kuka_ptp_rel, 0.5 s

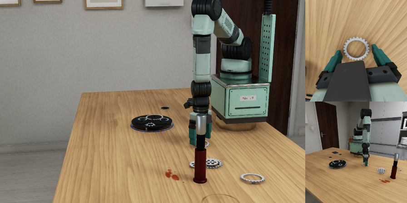R joints -47 52 0 129 -44 -1 -38, 237 220 27, 0 0 -100, 78 63 0, 94. Camera 613 1656 594, -11 -96 -26, -99 12 -2

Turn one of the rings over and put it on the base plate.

PTP_REL {A1 -0.94, A2 1.73, A3 -1.15, A4 -0.73, A5 0.20, A6 -1.37, A7 0.05}
